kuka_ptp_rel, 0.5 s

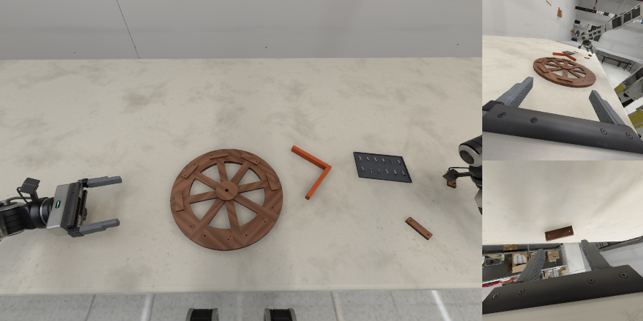R joints 51 61 -82 55 54 -96 -39, 294 -631 51, -59 -51 -63, 65 -76 1, 71. L joints 13 63 -53 66 -9 76 -134, 355 309 65, 27 -96 -11, -96 -27 0, 109. Torso joints 441. Base. Head 0 53. Camera 114 0 545, 60 0 -80, 0 -100 0

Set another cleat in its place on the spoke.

R: PTP_REL {A1 -0.34, A2 -1.36, A3 -0.33, A4 -2.33, A5 -0.15, A6 0.38, A7 -1.23}
